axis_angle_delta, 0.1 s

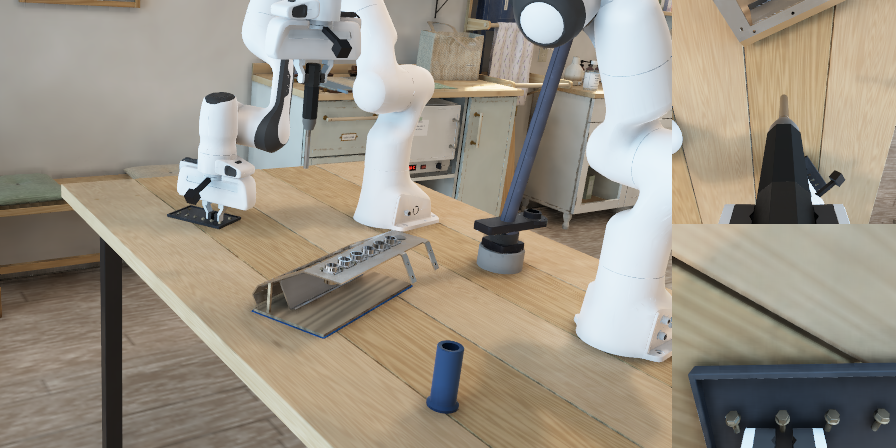R 464 -484 17, 1 0 -100, 51 -86 0, 8. L 410 -181 391, 0 -1 -100, 100 0 0, 28. Camera 1229 1119 595, -54 -78 -31, -83 55 8

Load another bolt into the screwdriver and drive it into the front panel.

right position: 0.0 0.0 0.0; gripper: 0.9
left position: 0.0 0.0 0.1; gripper: 0.0
